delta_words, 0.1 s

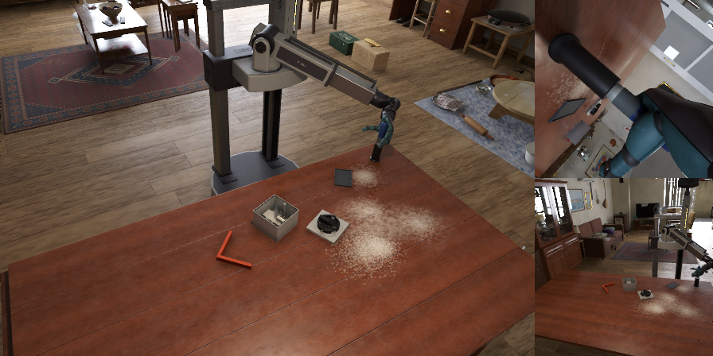R 513 1013 1451, -87 11 -49, 50 16 -85, 93, tips 15 -10 122, 21 104 119, 4 105 123, -12 106 119, -29 101 99. Base. Camera 1919, 2 66 75, 100 -3 0

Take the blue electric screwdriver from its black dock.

R left 5 up 1 near 3t500500500i500500500m500500500r500500500l500500500
